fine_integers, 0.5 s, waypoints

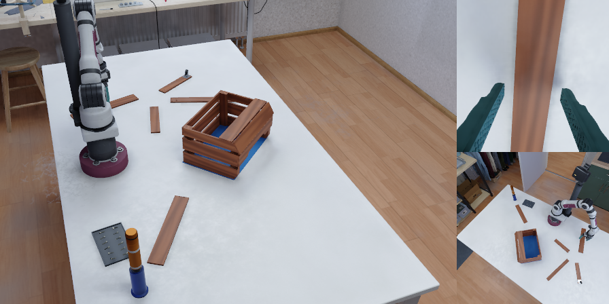R 61 381 34, 2 -4 -100, -28 96 -4, 66. Camera -82 -1475 1144, 28 74 -61, 94 -35 2
6104,38089,3387,-4406,31001,-686,6632

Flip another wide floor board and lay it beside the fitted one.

6087,38098,1723,-4371,30875,-1552,6632
